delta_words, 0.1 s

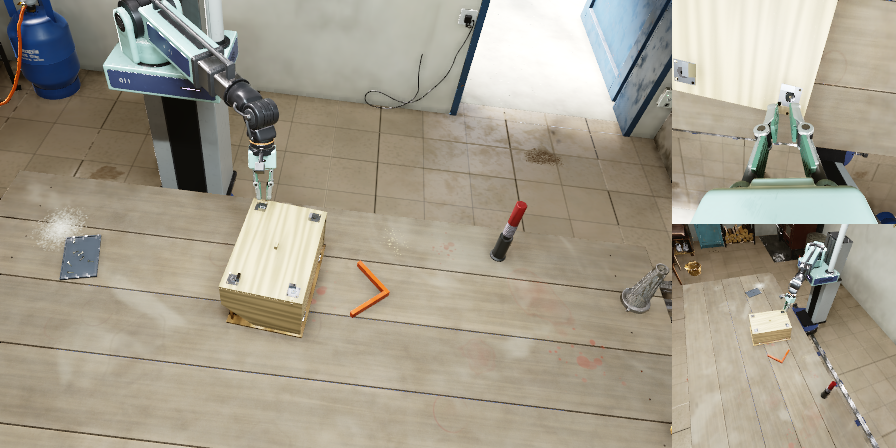R -105 1151 1099, 5 95 -31, -100 3 -7, 14. Base. Camera 1339, 6 75 65, 100 -8 0

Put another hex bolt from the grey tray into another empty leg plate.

R left 51 up 9 near 14 tipaway 5 cw 6 tipright 5 open 3
